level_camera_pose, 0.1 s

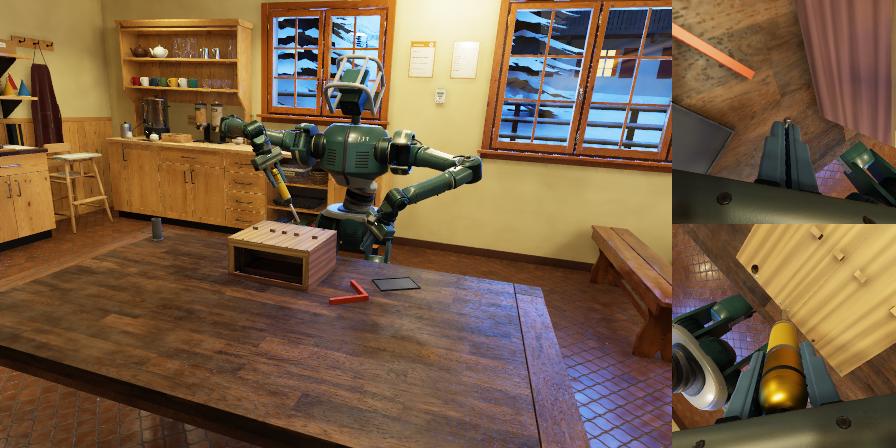R -200 292 1596, 45 89 5, -72 40 -57, 31. L 122 473 1421, -43 87 23, -53 -45 72, 2. Base. Camera 1369, 1 27 96, 100 -5 0
R450573649545589505428540443031 L531618605457587523447455572002 B500500500

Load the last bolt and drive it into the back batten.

R452567647545589503427538443000 L526613605448581528478455587000
